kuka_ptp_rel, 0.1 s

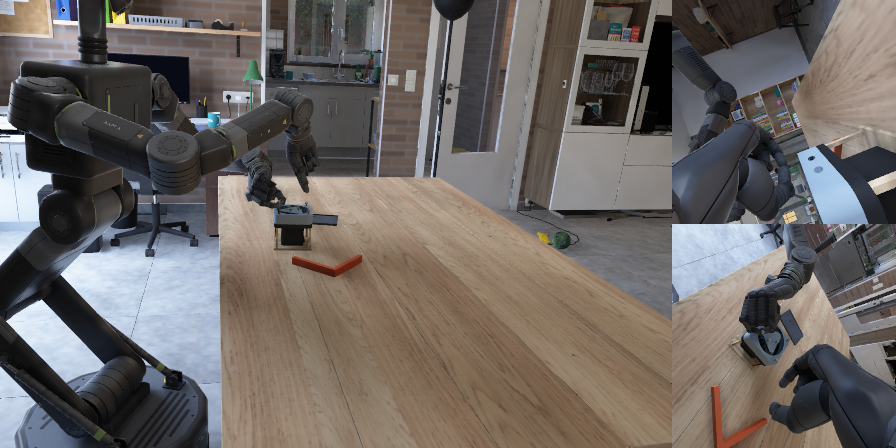R joints 77 10 -61 76 83 -79 -58, 523 62 205, 31 1 -95, -35 93 -11, 11, tips 15 29 125, 15 66 125, 6 43 74, -10 40 66, -22 39 60. L joints 9 50 -22 118 97 -34 -127, 444 137 125, 86 -38 -34, 39 92 -4, 0, tips 18 -40 106, 19 -54 107, 7 -44 67, -10 -41 60, -21 -40 55. Torso joints 271. Base. Camera 824 -1226 536, -16 94 -31, 98 18 5

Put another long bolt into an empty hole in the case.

R: GRIP(11.1)
L: PTP_REL {A1 -0.20, A2 -0.20, A3 0.00, A4 -0.27, A5 0.19, A6 -0.02, A7 -0.56}
